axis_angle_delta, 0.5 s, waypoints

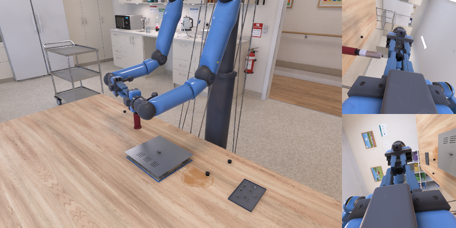R 499 -9 298, -1 100 0, 0 0 -100, 32. L 499 17 298, 0 -100 0, 0 0 100, 17. Base. Camera 844 1015 694, -46 -77 -44, -86 51 0

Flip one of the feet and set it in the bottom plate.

right position: -0.1 -2.9 -0.3; rotation: -0.95 -0.31 -0.04 1.0
left position: 0.0 1.6 -0.2; rotation: 0.99 -0.11 0.01 1.1; gripper: 0.0
base: 0.0 0.0 0.0
